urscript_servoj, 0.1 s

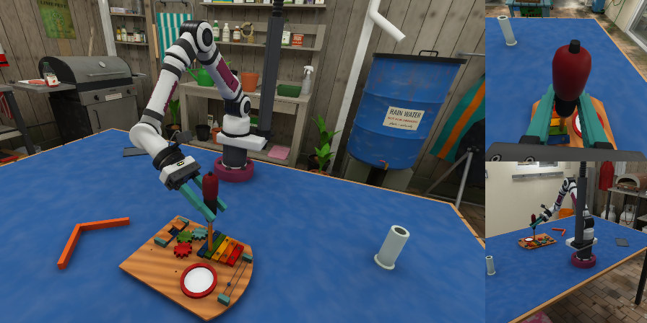R joints 11 40 105 51 77 18, 440 127 165, 19 84 -50, 98 -22 0, 29. Camera 786 292 485, -85 -28 -46, -34 94 7
servoj([0.1933, 0.7037, 1.8285, 0.8911, 1.3374, 0.3108])
rq_move(162)

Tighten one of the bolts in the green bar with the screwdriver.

servoj([0.1952, 0.7002, 1.8338, 0.8923, 1.3401, 0.3050])
rq_move(194)
